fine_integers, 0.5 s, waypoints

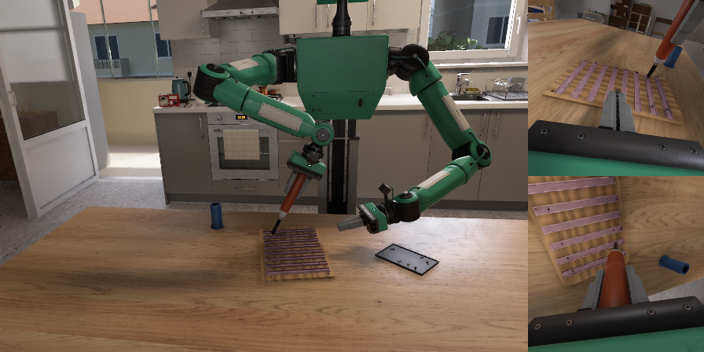R 477 -147 165, 7 -43 -90, 18 -88 44, 29. L 535 5 80, 28 -94 -21, -96 -29 0, 2. Base. Camera 1617 -31 606, -93 -17 -32, -17 99 -4
47711,-14740,16457,26729,2702,420,2920,53543,513,8013,15988,-11842,12894,183,0,0,0

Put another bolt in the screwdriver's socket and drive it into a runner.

49352,-12437,24457,29943,2998,-46,0,53496,458,8030,16020,-11902,12830,26,-11,16,2
